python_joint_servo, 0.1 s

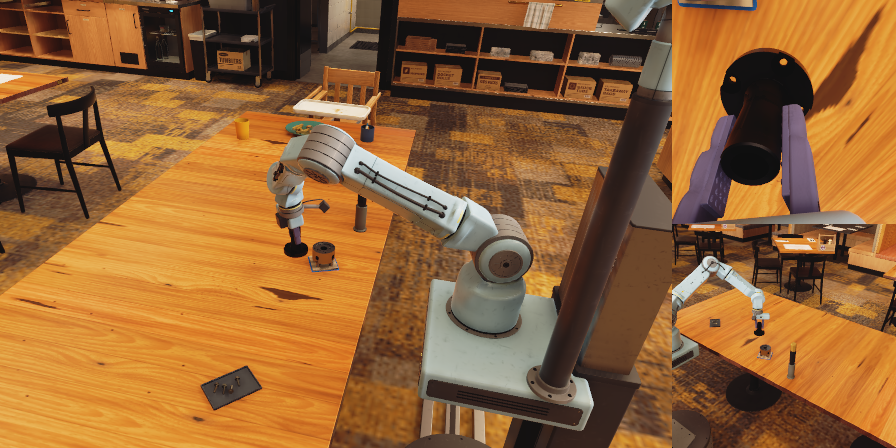R joints -10 61 -50 93 -119 -62 104, 563 -212 146, -13 -11 -99, -63 77 0, 29. Torso joints 584. Base. Camera 219 942 881, 17 -85 -49, -97 -22 4
arm.servo_j([-0.171, 1.070, -0.870, 1.619, -2.085, -1.088, 1.811])
arm.gripper.move(0.029)
torso.move(0.584)
base.move(0.000, 0.000, 0.000)

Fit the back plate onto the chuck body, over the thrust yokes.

arm.servo_j([-0.081, 1.072, -0.865, 1.590, -2.099, -1.055, 1.624])
arm.gripper.move(0.000)
